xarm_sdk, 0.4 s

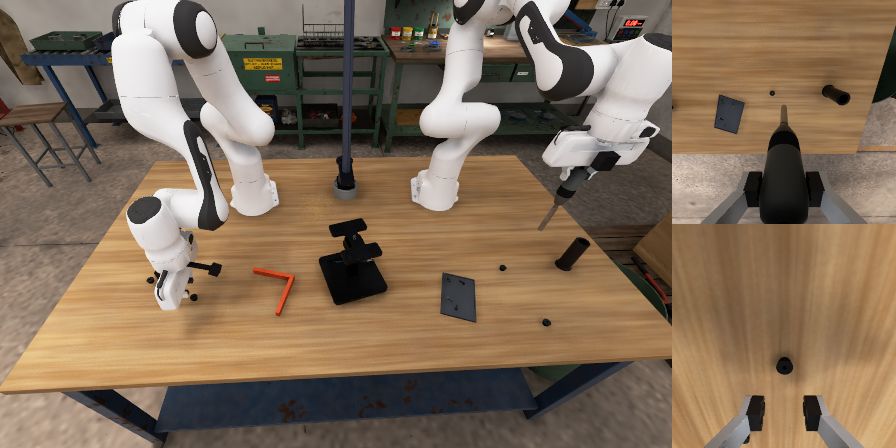R 483 -477 65, 0 0 -100, 100 1 0, 32. L 416 513 362, 0 1 -100, -1 100 1, 36. Camera 991 -105 770, -72 5 -69, 6 100 1
right.set_servo_cartesian([482.8, -477.0, 64.9, 179.9, 0.1, 90.4])
right.set_gripper_position(341)
left.set_servo_cartesian([416.0, 512.9, 361.8, 179.6, -0.1, -179.6])
left.set_gripper_position(380)

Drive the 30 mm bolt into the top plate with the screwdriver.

right.set_servo_cartesian([482.8, -476.9, 65.0, 180.0, 0.1, 90.4])
left.set_servo_cartesian([419.1, 415.4, 374.8, 179.8, -0.2, -179.8])
left.set_gripper_position(274)
